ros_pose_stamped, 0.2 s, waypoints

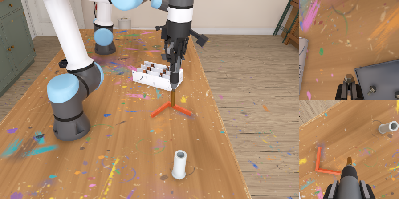R 476 -436 1076, -1 -1 -100, -50 -87 1, 32. L 483 286 850, -23 -39 -89, 19 88 -43, 4. Camera 396 -1185 1437, -1 83 -56, 100 1 0
right_pose: {position: {x: 0.4765, y: -0.4361, z: 1.0762}, orientation: {x: 0.966, y: -0.259, z: -0.005, w: 0.005}}
right_gripper: {position: 0.0322}
left_pose: {position: {x: 0.4828, y: 0.2863, z: 0.8503}, orientation: {x: -0.120, y: -0.966, z: 0.211, w: 0.091}}
left_gripper: {position: 0.0045}

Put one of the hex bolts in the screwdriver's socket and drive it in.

right_pose: {position: {x: 0.4726, y: -0.3836, z: 1.0791}, orientation: {x: 0.966, y: -0.259, z: -0.006, w: -0.002}}
right_gripper: {position: 0.0224}
left_pose: {position: {x: 0.4816, y: 0.2728, z: 0.8561}, orientation: {x: 0.008, y: -0.947, z: 0.273, w: 0.166}}
left_gripper: {position: 0.0004}
